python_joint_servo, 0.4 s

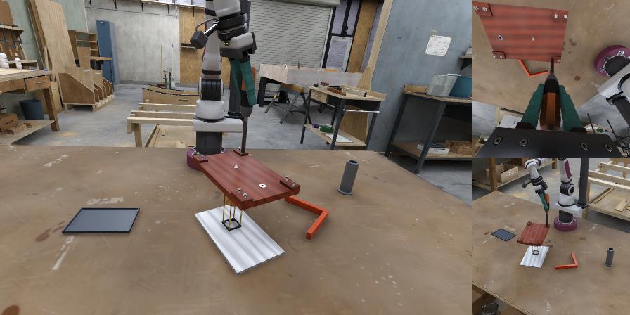R joints 2 10 94 -13 103 -149, 328 68 315, -14 33 -93, -93 -37 1, 29. Camera 910 -54 407, -91 16 -38, 15 99 7
arm.servo_j([0.034, 0.178, 1.634, -0.233, 1.801, -2.600])
arm.gripper.move(0.029)

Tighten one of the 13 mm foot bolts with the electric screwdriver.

arm.servo_j([0.033, 0.176, 1.643, -0.226, 1.784, -2.596])
arm.gripper.move(0.000)
